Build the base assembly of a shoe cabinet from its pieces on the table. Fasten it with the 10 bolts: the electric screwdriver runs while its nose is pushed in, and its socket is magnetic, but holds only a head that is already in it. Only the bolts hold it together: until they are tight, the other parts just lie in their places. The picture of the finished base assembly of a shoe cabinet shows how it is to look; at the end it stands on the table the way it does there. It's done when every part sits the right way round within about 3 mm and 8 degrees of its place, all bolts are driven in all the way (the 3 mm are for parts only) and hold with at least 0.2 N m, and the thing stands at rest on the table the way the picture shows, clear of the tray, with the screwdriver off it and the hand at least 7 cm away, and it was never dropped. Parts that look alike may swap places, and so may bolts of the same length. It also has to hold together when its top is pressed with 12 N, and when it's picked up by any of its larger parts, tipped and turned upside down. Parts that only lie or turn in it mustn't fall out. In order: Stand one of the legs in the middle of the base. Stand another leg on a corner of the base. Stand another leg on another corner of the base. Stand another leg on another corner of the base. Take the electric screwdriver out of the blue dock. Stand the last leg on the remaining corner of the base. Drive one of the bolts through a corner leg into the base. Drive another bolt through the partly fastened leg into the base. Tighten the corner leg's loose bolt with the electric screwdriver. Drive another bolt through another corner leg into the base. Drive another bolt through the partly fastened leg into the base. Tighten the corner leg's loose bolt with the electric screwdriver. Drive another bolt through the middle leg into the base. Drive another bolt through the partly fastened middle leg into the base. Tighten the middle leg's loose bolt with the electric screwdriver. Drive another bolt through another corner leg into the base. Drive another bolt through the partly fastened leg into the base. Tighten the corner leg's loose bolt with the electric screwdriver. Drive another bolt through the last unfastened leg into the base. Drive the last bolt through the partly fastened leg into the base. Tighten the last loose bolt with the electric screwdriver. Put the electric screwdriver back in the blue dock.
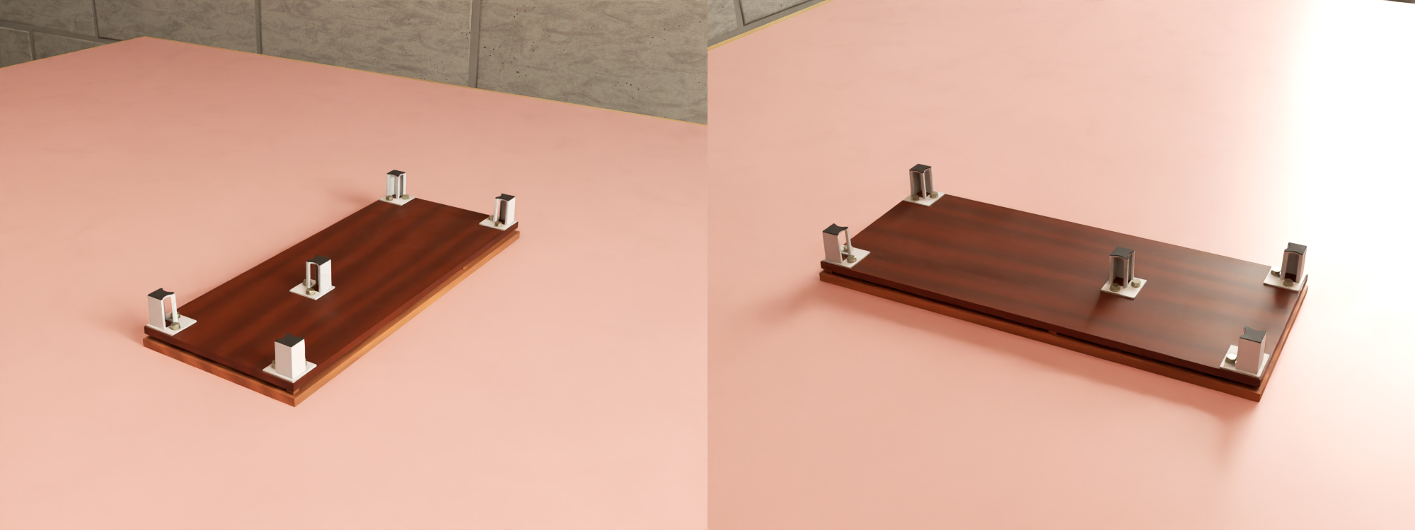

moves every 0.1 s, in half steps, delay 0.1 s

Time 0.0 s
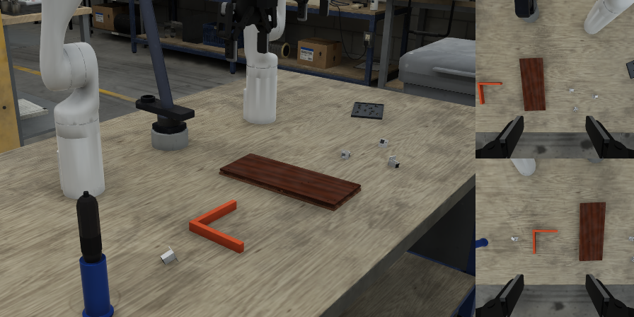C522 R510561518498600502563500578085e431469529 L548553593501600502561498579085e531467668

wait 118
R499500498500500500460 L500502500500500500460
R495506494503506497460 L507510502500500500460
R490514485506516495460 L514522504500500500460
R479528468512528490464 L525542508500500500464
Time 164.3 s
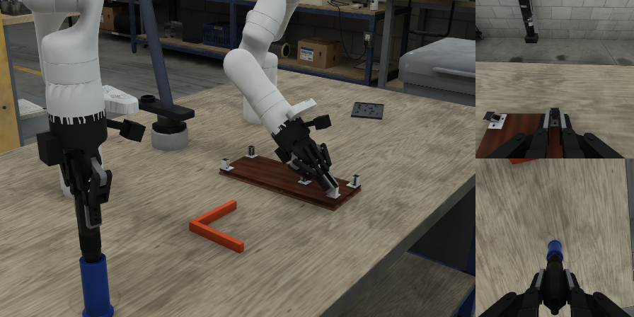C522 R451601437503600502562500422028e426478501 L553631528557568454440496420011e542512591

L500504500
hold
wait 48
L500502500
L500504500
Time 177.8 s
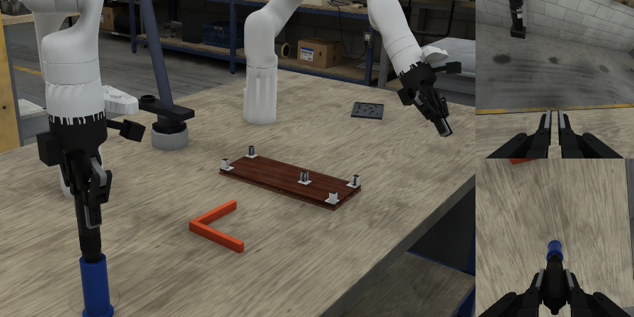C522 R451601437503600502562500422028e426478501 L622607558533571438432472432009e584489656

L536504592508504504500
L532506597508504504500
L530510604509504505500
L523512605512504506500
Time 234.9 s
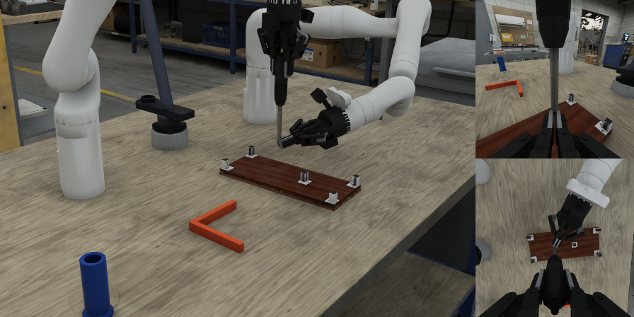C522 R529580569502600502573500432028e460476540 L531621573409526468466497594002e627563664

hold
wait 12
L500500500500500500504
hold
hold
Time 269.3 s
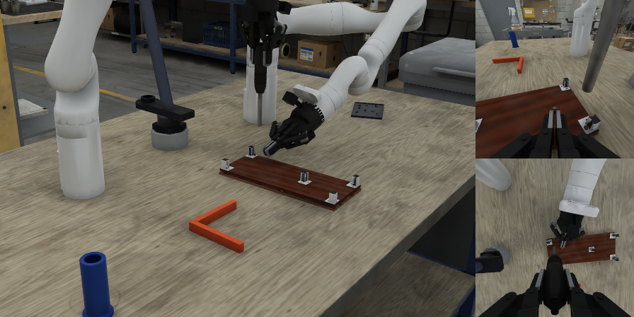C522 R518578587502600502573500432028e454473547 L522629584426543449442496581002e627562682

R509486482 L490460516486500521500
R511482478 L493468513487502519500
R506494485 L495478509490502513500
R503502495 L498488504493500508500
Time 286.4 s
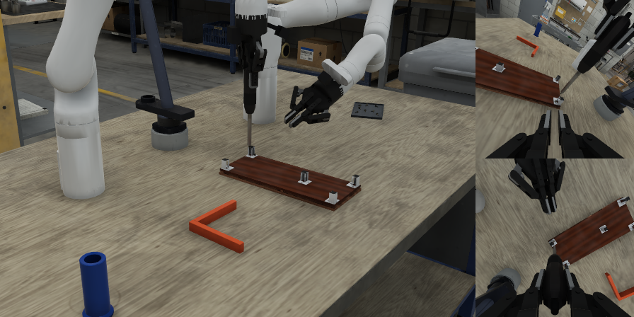C522 R512594590503600501537499407028e456474551 L540618608428546448432441543010e613537716

R501510502 L553498568568458520500
R501506502 L553500568565456520500
R500504500 L553502568564454518500
R500502500 L554504567562450517500
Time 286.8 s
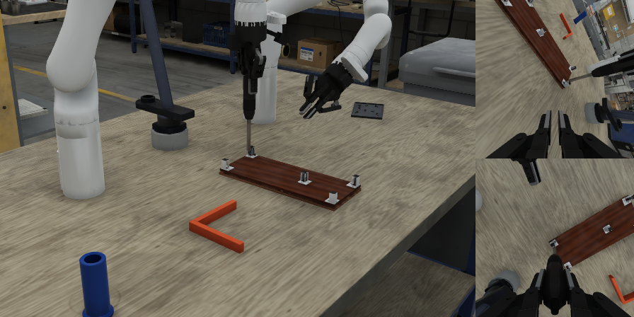C522 R512596590503600501537500407028e457474551 L552617621436560452437423488010e598510714

L553504568560448513500
L553506568557446513500
L550506565554446510500
L550506562552446510500
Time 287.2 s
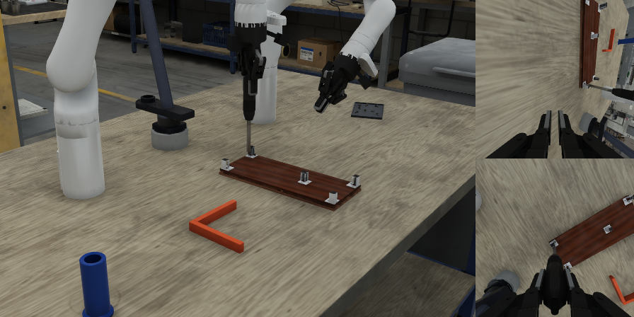C522 R512596590503600501537500407028e457474551 L564619635447573457461434435010e584492706

L549506561548446508500
L549508561546444506500
L546510560542444504500
L545510559541444503500
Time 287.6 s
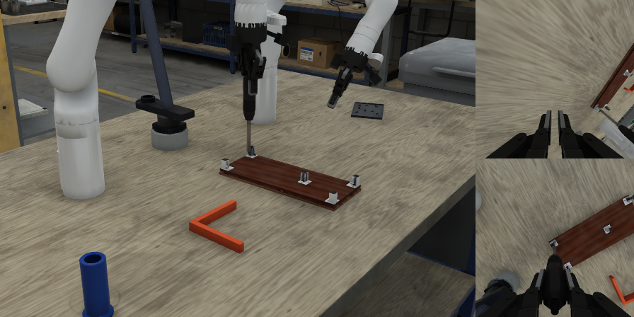C522 R512596590503600501537500407028e457474551 L575621648458584464498460408010e575484697

L545510556537446501500
L545510556536444499500
L542510556533444499500
L542512556530442499500
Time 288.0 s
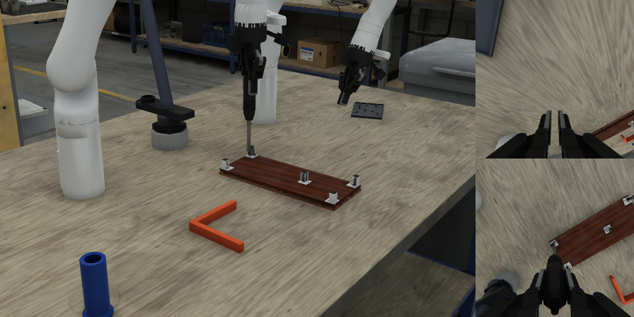C522 R512596590503600501537500407028e457474551 L585624660470591472539485409010e571480691

L542514556529442497500
L542514556527442496500
L544512554526440494500
L545512556525438493500
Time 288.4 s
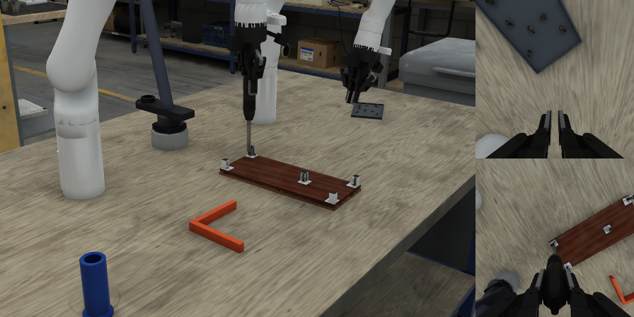C522 R512596590503600501537500407028e457474551 L595627673482596480574500433010e571479686

L545514556522438490500
L544518557520438489500
L540522553518440491500
L535524546515446490500
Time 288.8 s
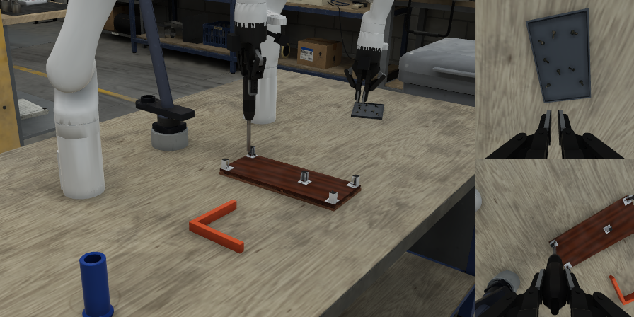C522 R512596590503600501537500407028e457474551 L604630686495599490596502473010e573480683

L525526534511460491500
L516526523508476494500
L508522509505488496500
L503514503
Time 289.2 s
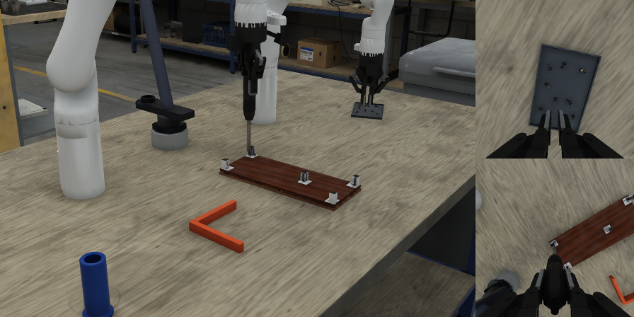C522 R512596590503600501537500407028e457474551 L609635694502600497600498499010e578483682

L499508498
hold
hold
hold
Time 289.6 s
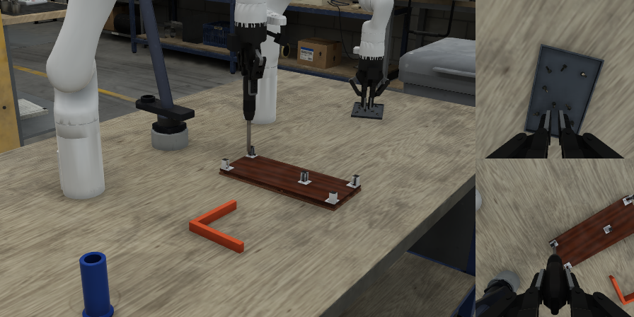C522 R512596590503600501537500407028e457474551 L609636694503600498600497500010e579483682

L500500500
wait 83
R501502502 L498504501
R501504502 L498506501
R501506502 L497510500
L498510501
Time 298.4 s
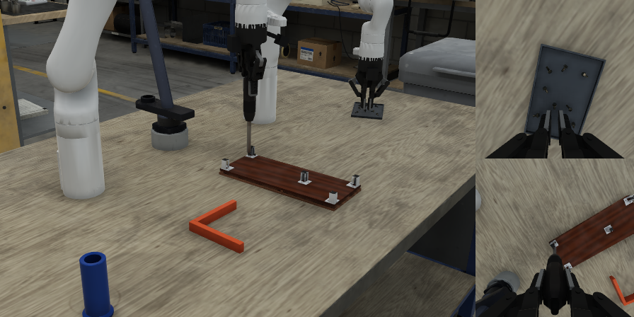C522 R512597591503600501537500407028e458474552 L609637694503600497600497500010e580484682

R500502500 L498512501
L500510500
R500500500 L500508500
R500500500 L500506500500500500490
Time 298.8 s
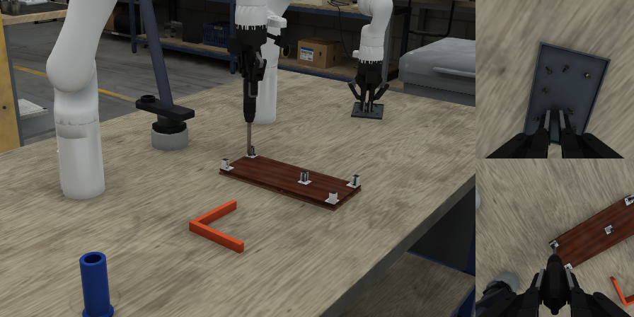C522 R512598591503600501537500407028e458475552 L609640694503600497600497500010e582485683

R500502500
L500504500
R500500500
R498500501
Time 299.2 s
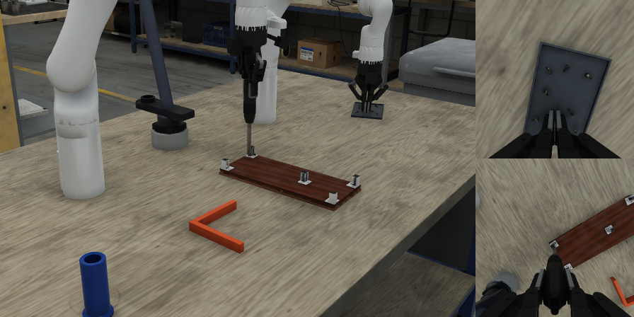C522 R512598591503600501537500407028e458475552 L609640694503600498600497500002e582485683

hold
hold
L500498500
L500494500
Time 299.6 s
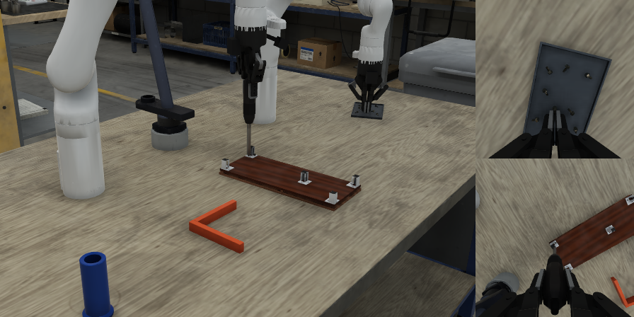C522 R512599591503600501537500407028e458475552 L609640694503600498600497500001e582485683

L501486502
L501484502
L502488499
hold
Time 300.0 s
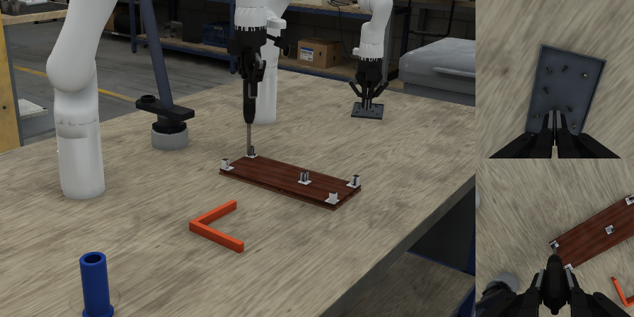C522 R512599591503600501537500407028e458475552 L609637694503600497600497500001e579484682

hold
hold
Le507504477
hold
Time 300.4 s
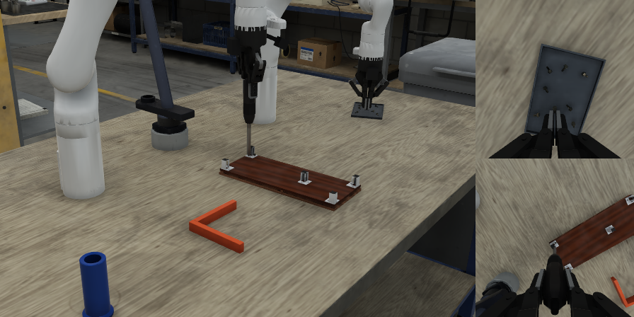C522 R512599591503600501537500407028e458475552 L609637694503600497600497500001e580484680

hold
hold
L498500501
hold
hold
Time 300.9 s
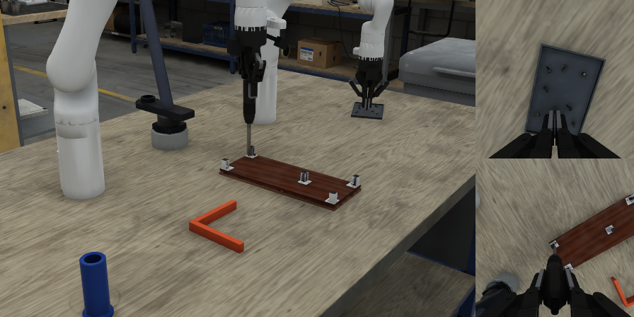C522 R512599591503600501537500407028e458475552 L609637694503600497600497500002e580484679

hold
hold
hold
hold
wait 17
